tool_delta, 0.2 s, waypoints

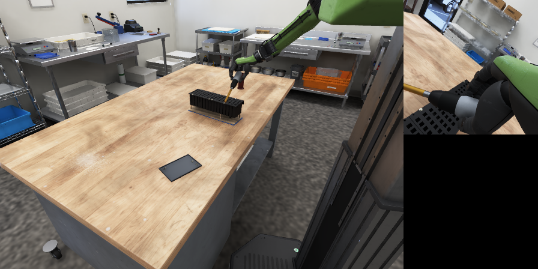R 176 382 1133, -30 95 4, -92 -30 24, 27, tips 15 23 124, 24 66 125, 7 64 125, -10 44 56. Base. Camera 606, 0 54 84, 100 0 0

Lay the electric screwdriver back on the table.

R516517500499500497485t502522494i498489497m500495498r500500500 B500500528
